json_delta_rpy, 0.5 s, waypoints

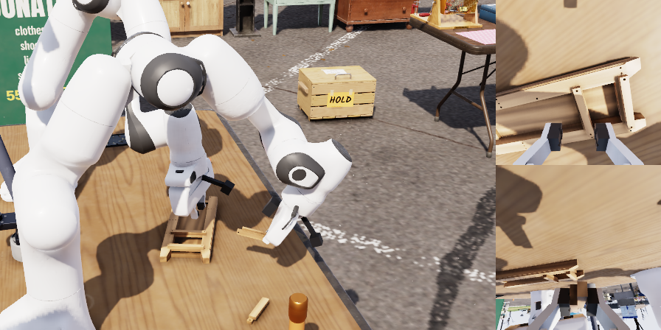R 557 -231 105, -51 20 -84, -49 -87 9, 14. L 419 -59 101, 15 -4 -99, -55 -83 -5, 31. Camera 111 -1511 940, 26 86 -43, 96 -28 2

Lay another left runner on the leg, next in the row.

{"right": {"position": {"x": 6.8, "y": 31.4, "z": 68.0}, "rotation": {"roll": -11.2, "pitch": 16.7, "yaw": -31.7}, "grip": 0.01}, "left": {"position": {"x": 43.1, "y": -26.3, "z": 72.3}, "rotation": {"roll": 7.5, "pitch": -16.8, "yaw": -31.2}, "grip": 0.33}}
